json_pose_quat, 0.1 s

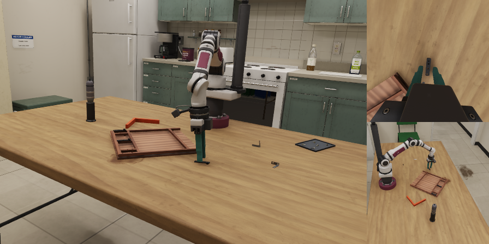R 477 206 24, -3 11 -99, 98 22 -1, 26. Camera 1334 662 406, -82 -51 -26, -54 84 5
{"arm": {"position": [0.477, 0.206, 0.024], "rotation": [0.047, -0.625, -0.778, -0.031], "gripper": 0.026}}

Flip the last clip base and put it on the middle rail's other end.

{"arm": {"position": [0.479, 0.196, 0.030], "rotation": [0.126, -0.618, -0.770, -0.096], "gripper": 0.029}}
